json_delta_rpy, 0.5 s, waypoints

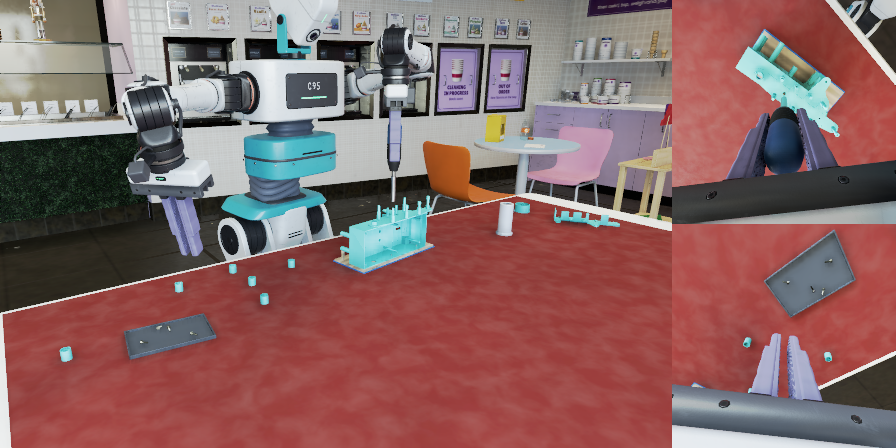R 432 -585 163, -13 24 -96, -87 -49 -1, 10. L 478 -48 270, 1 0 -100, -65 76 0, 35. Base. Camera 1193 -997 462, -66 69 -30, 72 69 -1

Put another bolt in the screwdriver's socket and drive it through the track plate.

{"right": {"position": {"x": -1.2, "y": -57.9, "z": -46.5}, "rotation": {"roll": -10.5, "pitch": -0.8, "yaw": -35.2}}, "left": {"position": {"x": -0.1, "y": 0.1, "z": 1.0}, "grip": 0.19}}
